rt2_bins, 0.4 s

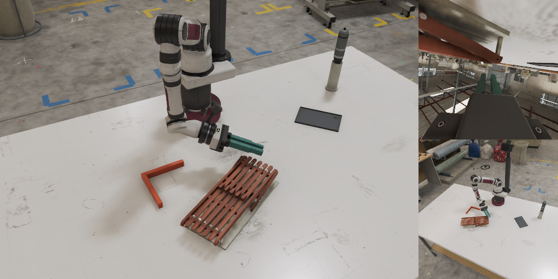R 341 35 83, 57 78 -27, -82 57 -8, 10. Camera 1057 -483 827, -69 35 -63, 45 89 0

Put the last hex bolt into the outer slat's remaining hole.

0 115 179 128 78 109 193 223
